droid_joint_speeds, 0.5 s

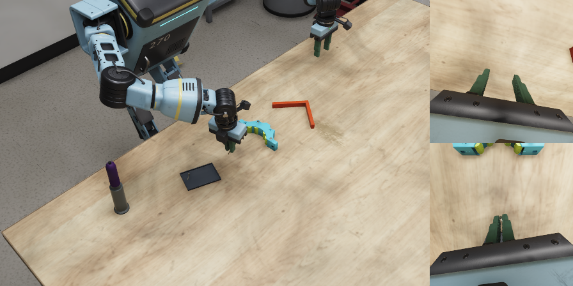R joints 125 31 -107 84 103 -71 125, 572 -152 67, -4 14 -99, 97 25 -1, 6. L joints 97 73 -65 105 84 -94 -148, 472 435 102, 0 0 -100, 4 -100 0, 50. Torso joints 357. Base. Camera 1423 -960 1251, -54 47 -70, 68 73 -4

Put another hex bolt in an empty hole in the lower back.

[-0.46, -0.24, 0.52, -0.54, 0.63, 0.16, -0.53, 1.00, -0.01, 0.00, -0.01, 0.00, -0.01, 0.01, 0.00, 0.54, 0.005, 0.000, 0.000, 0.000]
